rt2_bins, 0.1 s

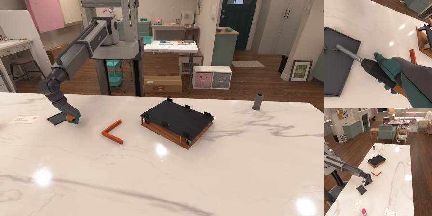R 702 -11 12, 27 -27 -92, -51 77 -38, 0, tips 65 96 79, 21 41 86, 5 33 78, -11 31 73, -28 39 72. Base. Camera 1411 545 573, -85 -8 -52, -9 100 -1

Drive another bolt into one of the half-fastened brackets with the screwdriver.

0 130 126 128 128 128 128 255 128 128 128 128 128 128 128 128 128 128 128 128 128 128 128 128 128 128
